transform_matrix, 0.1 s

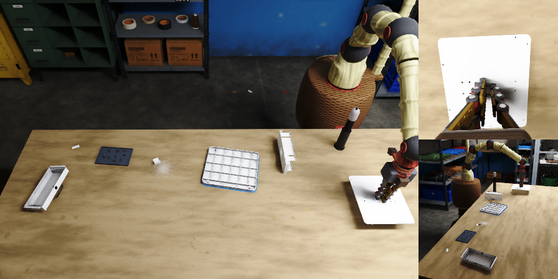R 730 -46 839, 0 0 -100, 0 -100 0, 7. Base. Camera 1380 -693 1893, -66 0 -75, 0 100 0
matrix: 1.000 0.004 0.002 0.730 0.004 -1.000 0.002 -0.046 0.002 -0.002 -1.000 0.839; gripper: 0.007
base: 0.000 0.000 0.000

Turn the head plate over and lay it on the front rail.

matrix: 1.000 0.005 0.002 0.730 0.005 -1.000 0.001 -0.045 0.002 -0.001 -1.000 0.841; gripper: 0.000
base: 0.000 -0.020 0.000
